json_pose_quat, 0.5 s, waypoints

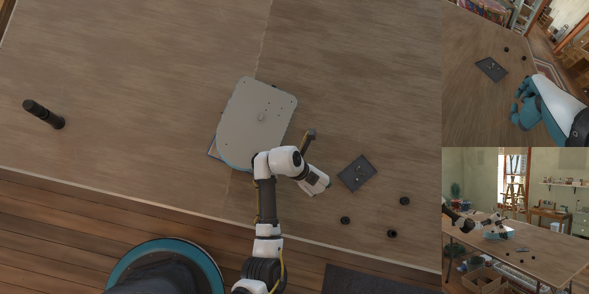R 336 -667 70, 8 -17 -98, -77 -63 5, 4, tips 17 33 106, 18 60 107, 6 44 74, -10 40 66, -21 39 59. Base. Camera 285 -344 1259, 18 -5 -98, -26 -96 0
{"arm": {"position": [0.336, -0.667, 0.070], "rotation": [0.060, 0.901, -0.423, 0.070], "gripper": 0.004, "thumb": [0.017, 0.033, 0.106], "index": [0.018, 0.060, 0.107], "middle": [0.006, 0.044, 0.074], "ring": [-0.010, 0.040, 0.066], "little": [-0.021, 0.039, 0.059]}, "base": [0.000, 0.000, 0.000]}

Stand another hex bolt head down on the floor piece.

{"arm": {"position": [0.341, -0.670, 0.066], "rotation": [0.059, 0.902, -0.423, 0.066], "gripper": 0.003, "index": [0.017, 0.061, 0.108], "little": [-0.021, 0.039, 0.060]}, "base": [0.079, -0.042, -0.169]}
